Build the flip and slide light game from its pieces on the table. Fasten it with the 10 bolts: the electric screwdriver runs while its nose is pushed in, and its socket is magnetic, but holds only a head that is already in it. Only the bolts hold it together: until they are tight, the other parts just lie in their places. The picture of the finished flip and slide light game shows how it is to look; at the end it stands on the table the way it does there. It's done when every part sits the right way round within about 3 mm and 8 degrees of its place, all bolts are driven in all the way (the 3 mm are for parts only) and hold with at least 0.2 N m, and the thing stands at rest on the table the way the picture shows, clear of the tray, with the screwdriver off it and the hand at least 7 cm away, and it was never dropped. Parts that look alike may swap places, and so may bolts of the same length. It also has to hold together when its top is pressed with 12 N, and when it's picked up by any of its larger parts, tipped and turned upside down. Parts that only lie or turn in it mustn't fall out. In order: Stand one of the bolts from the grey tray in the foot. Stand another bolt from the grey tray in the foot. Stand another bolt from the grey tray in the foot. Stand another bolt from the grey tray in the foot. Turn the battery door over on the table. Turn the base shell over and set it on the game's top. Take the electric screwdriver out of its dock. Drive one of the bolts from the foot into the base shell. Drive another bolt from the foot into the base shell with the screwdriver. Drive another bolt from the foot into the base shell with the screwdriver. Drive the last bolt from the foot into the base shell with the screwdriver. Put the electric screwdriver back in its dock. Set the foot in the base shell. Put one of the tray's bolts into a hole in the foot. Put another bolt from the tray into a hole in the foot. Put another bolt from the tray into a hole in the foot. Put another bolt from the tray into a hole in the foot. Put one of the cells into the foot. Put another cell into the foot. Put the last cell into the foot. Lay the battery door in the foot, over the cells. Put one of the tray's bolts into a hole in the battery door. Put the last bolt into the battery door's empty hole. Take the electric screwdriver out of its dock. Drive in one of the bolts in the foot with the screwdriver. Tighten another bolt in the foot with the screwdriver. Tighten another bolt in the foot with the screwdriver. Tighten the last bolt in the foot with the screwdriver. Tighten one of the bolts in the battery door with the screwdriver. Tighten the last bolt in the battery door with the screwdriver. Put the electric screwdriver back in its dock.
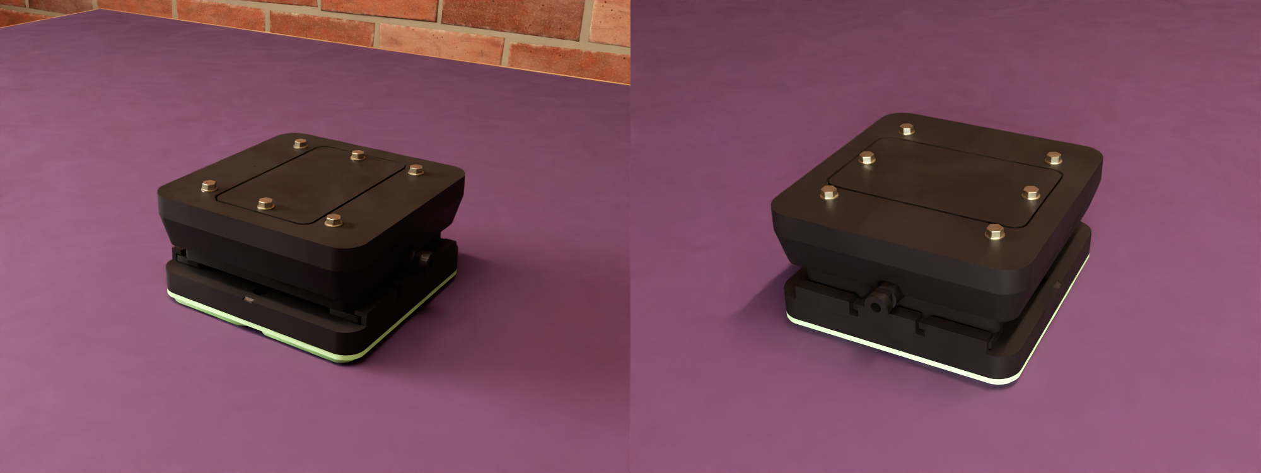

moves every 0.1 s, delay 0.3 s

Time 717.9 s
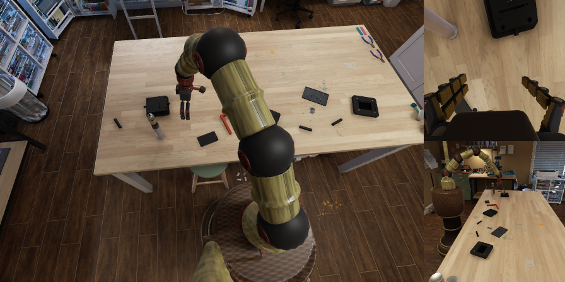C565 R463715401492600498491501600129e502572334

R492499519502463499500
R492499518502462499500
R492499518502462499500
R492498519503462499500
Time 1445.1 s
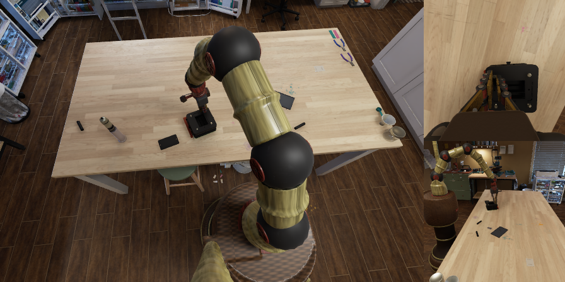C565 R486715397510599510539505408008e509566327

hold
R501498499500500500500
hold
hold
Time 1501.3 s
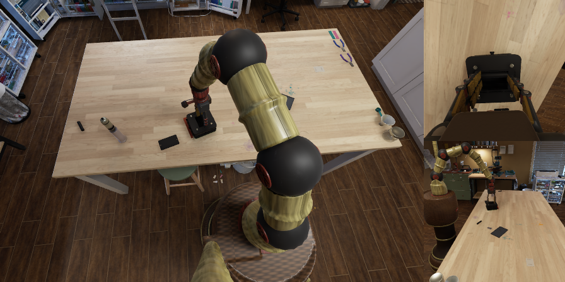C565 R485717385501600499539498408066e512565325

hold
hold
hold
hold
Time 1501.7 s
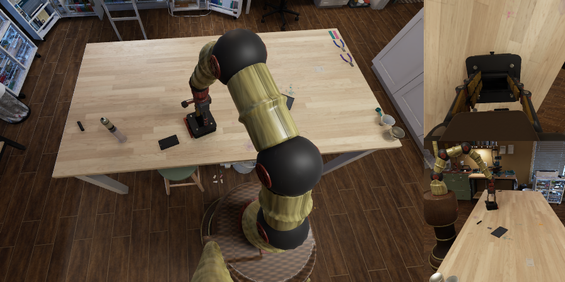C565 R485717385501600499539498408066e512565325

hold
hold
R501498499500500500514
R501498499500500500508
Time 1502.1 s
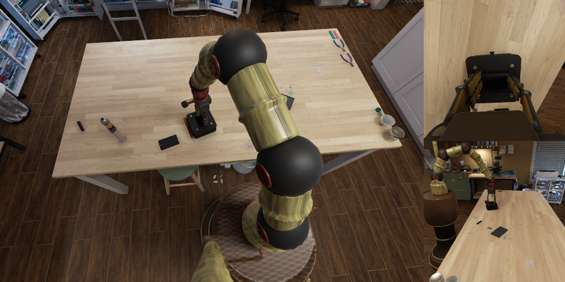C565 R485717385501600499539498408066e512565325

hold
hold
hold
hold
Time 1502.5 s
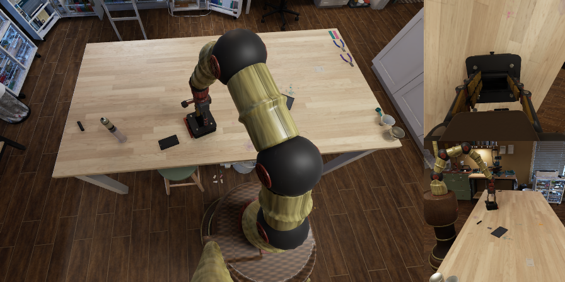C565 R485717385501600499539498408066e512565325

hold
hold
hold
hold
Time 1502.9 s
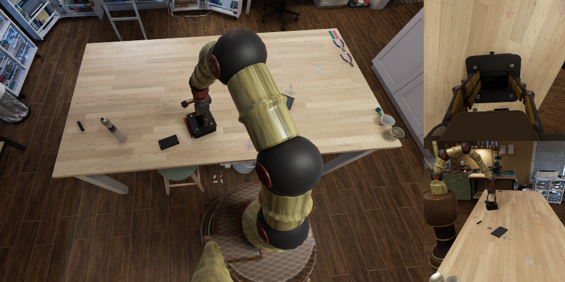C565 R485717385501600499539498408074e512565325

hold
hold
hold
hold
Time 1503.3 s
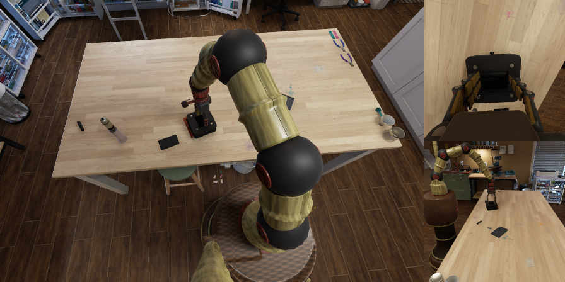C565 R485717385501600499539498408074e512565325

hold
hold
hold
hold
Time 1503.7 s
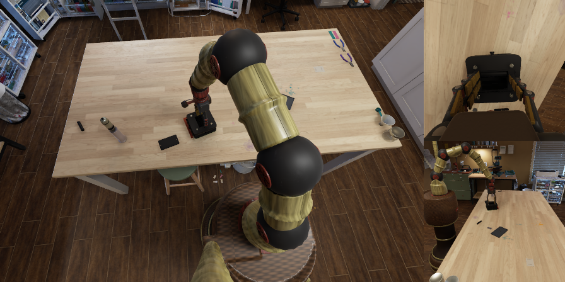C565 R485717385501600499539498408074e512565325

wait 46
R501497499
R501493499
R504488500501501500500
R517486500501504497500
R533486499502507495506
R546488499502510493500
R552489499503511491500
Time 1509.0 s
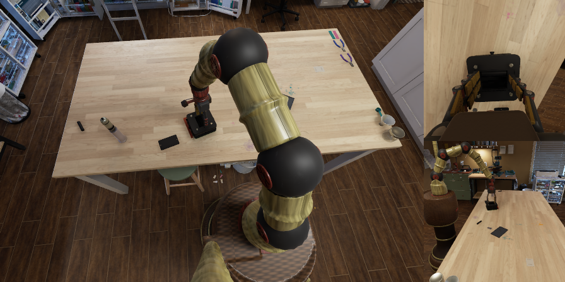C565 R485715385501600499539499408074e512564324

R555489497502512490500
R554488496502513490500
R554488495502513489500
R554489494502512489500
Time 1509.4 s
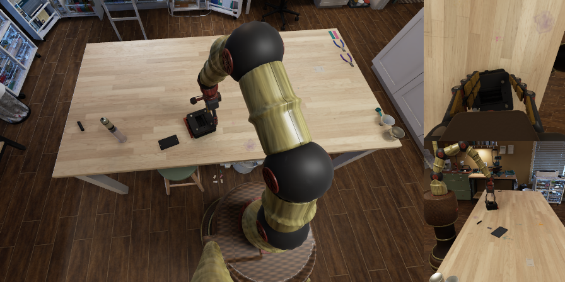C565 R504710385512599502525499403081e520559321

R554489494501513489500
R555490493500513488500
R556491491499513488500
R556493488499514488500
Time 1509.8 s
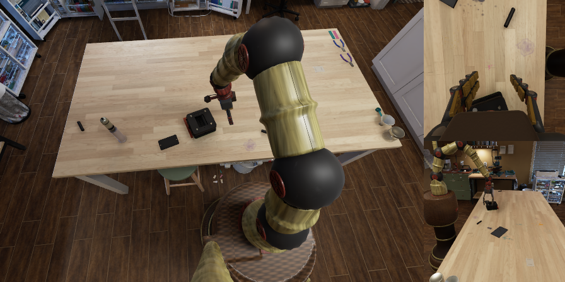C565 R526706383525597501507499400080e527556319

R555496486499514488500
R553501487498514488500
R550509487498513488500
R546517488497513489500
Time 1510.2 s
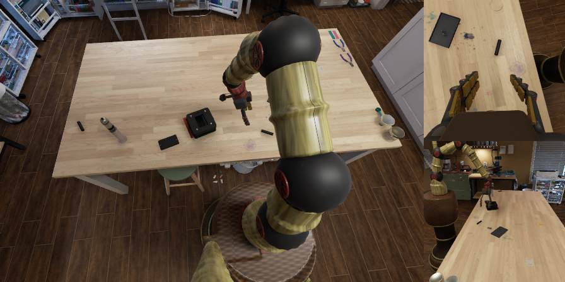C565 R548703380539592494487499401080e533557320

R537527490497510491500
R529534492498508493500
R518539493499505495500
R510536495500502497500
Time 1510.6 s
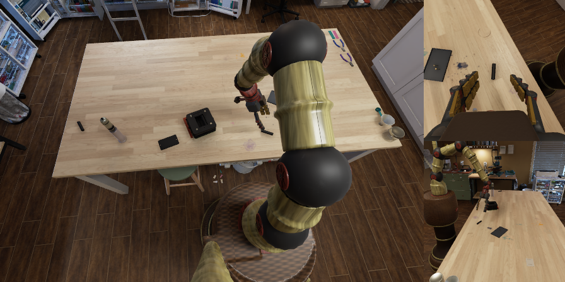C565 R567708375550585482468499405080e538565327

R504524497
R502511499
R501503500
R501502500500500500500
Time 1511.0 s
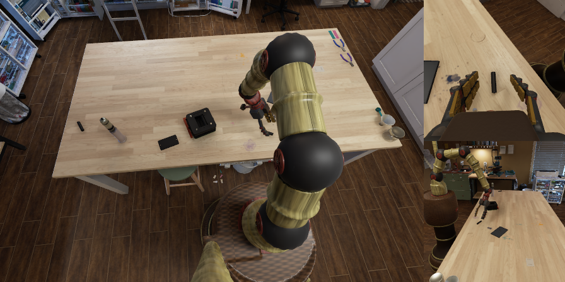C565 R574723373553581477462499407080e540576334

R501502500
hold
hold
R500499498
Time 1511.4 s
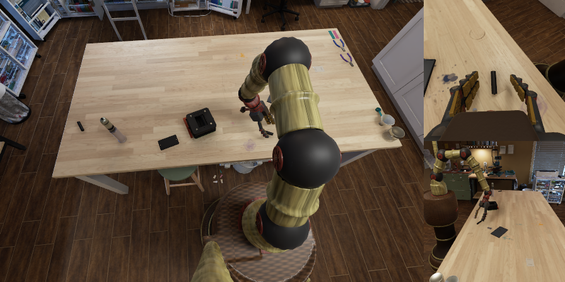C565 R574726373554581477462499407080e540578336

hold
hold
hold
hold
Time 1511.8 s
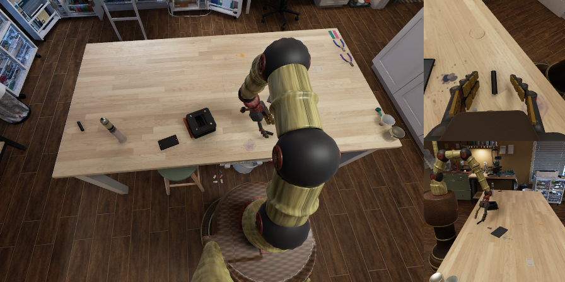C565 R574726373554581477462499407080e540578335

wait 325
R501497499
R501495499501499502500
R501492500502496505500
R501491499504492509500
R500492500505489513500
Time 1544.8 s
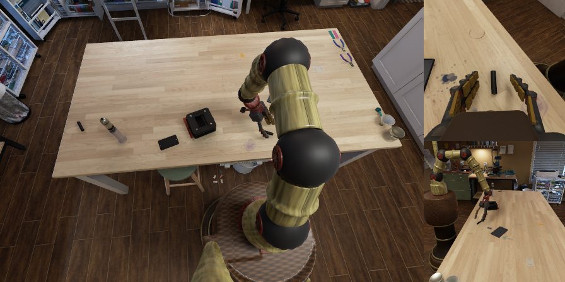C565 R574726373554581478462499407080e540578335

R500494499504486518500
R501495500503484521500
R501495500503482522500
R500495501502481521500e529481500
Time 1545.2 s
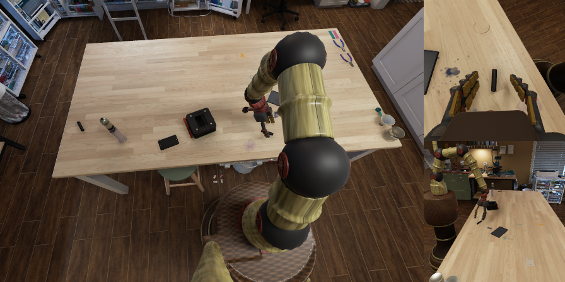C565 R574723373540591490477499403080e545568328

R501496500500480518500
R502497501499478515500
R501500498498475512500
R501497499498470509500
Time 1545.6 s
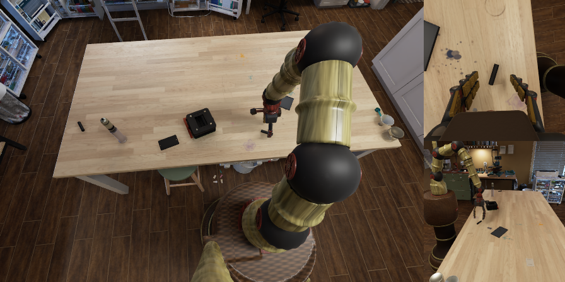C565 R574724374515599499505498400080e556562326

R501497499499466505500
R502499499499464503500
R502501498500464501500
R502503499500464500500
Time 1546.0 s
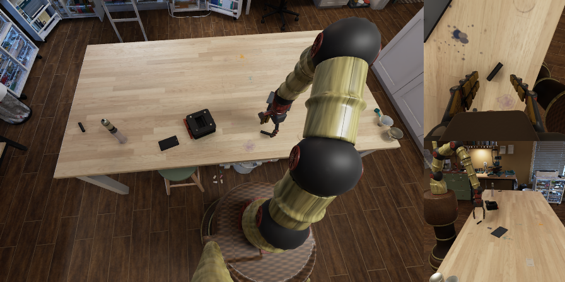C565 R574724373502600499545498411080e562561326

R501504499500465500500
R501505500500468500500
R501505499500475500500
R501504498500487500500
